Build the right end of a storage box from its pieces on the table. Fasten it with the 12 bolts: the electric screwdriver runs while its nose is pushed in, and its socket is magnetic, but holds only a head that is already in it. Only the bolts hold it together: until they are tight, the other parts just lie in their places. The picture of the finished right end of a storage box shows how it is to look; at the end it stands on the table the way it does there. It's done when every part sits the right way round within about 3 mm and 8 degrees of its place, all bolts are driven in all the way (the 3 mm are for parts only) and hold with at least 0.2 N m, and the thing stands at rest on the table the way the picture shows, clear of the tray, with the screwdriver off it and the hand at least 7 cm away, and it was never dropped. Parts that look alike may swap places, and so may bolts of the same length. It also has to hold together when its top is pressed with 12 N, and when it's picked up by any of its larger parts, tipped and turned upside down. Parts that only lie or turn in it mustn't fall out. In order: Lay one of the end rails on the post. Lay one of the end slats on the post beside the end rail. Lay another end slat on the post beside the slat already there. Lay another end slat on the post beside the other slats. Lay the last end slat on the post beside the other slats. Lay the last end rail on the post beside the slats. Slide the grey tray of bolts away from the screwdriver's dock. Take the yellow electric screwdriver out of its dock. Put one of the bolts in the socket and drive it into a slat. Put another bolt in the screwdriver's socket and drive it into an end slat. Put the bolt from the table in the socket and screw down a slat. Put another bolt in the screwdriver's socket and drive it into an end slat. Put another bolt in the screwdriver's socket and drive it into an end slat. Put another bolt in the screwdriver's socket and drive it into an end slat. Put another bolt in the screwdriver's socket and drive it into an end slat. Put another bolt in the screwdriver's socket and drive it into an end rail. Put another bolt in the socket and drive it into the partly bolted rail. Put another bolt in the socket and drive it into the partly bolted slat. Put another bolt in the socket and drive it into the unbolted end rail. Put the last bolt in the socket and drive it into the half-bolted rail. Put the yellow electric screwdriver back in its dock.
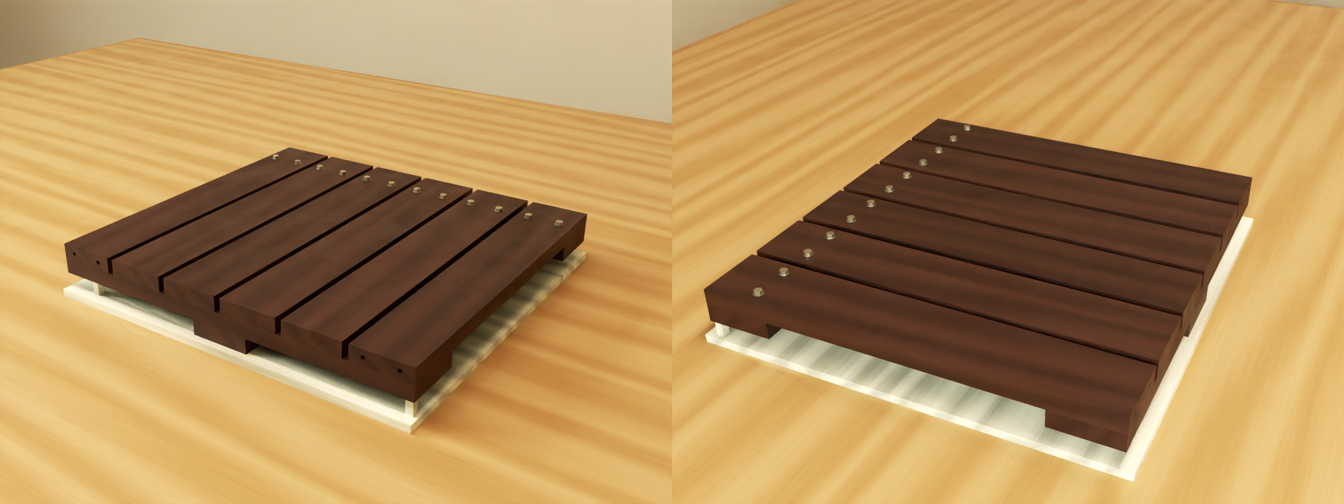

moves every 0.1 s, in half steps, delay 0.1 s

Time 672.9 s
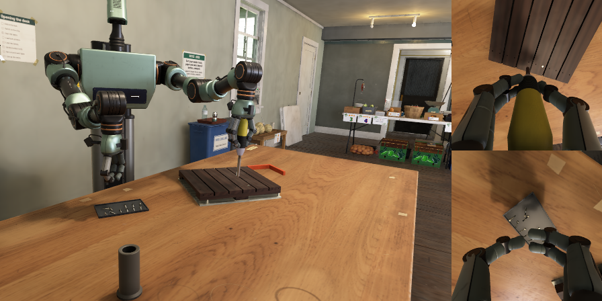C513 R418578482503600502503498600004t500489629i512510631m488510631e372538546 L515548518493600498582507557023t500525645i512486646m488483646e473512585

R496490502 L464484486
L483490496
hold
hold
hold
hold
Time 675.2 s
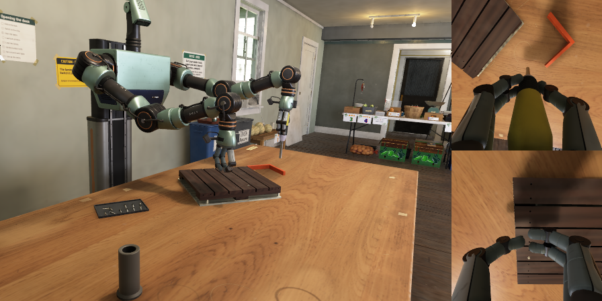C513 R505577517501600503453498588004t500489629i512510631m488510631e433538550 L568546592494600495543507590023t500525645i512486646m488483646e500511631

hold
hold
hold
hold
L498496503
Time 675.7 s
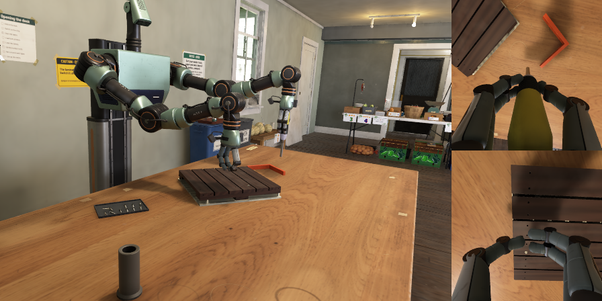C513 R507577519502600503451498587004t500489629i512510631m488510631e435538551 L569546595495600495541507591023t500525645i512486646m488483646e500511633

hold
hold
hold
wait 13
R496498499
R490496486501502498500
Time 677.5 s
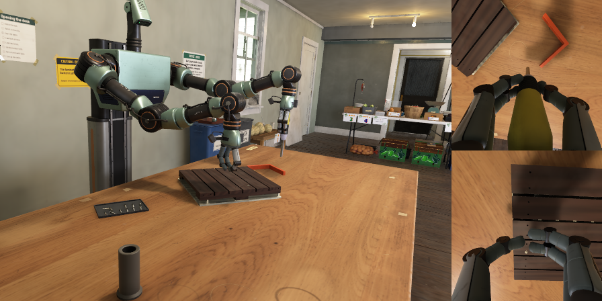C513 R507577519502600503451498587004t500489629i512510631m488510631e435538551 L569546595495600495541507591023t500525645i512486646m488483646e500511633

R482496466502504497500
R469496438505508496500
R457498416506510494500
R449498406504510493500
R443498409504508493500
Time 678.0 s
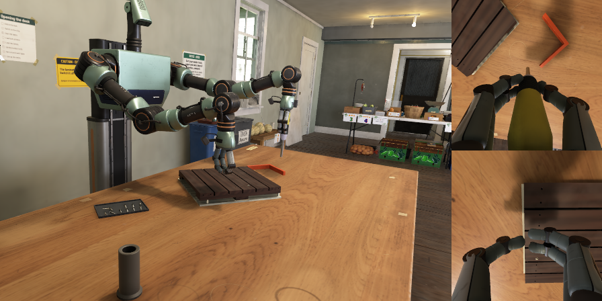C513 R500577505505600506456497590004t500489629i512510631m488510631e429540539 L569546595495600495541507591023t500525645i512486646m488483646e500511633

R438496413502508494500
R435498421501506496500
R431500430501504496500
R423500435499502494500
R415504441496500495500
